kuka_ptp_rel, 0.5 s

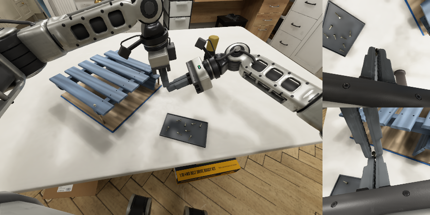R joints 66 23 -67 77 -60 66 -67, 469 52 99, -22 85 -48, 97 25 0, 2. L joints 84 30 -74 96 89 -91 -10, 465 69 121, 5 -21 -98, 96 26 -1, 6. Torso joints 290. Base. Head 11 49. Camera 117 15 400, 65 13 -75, 19 -98 0

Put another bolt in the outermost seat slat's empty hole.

R: PTP_REL {A1 0.07, A2 -0.14, A3 -0.02, A4 -0.31, A5 0.22, A6 0.32, A7 0.20}
R: GRIP(7.9)
L: GRIP(0.3)
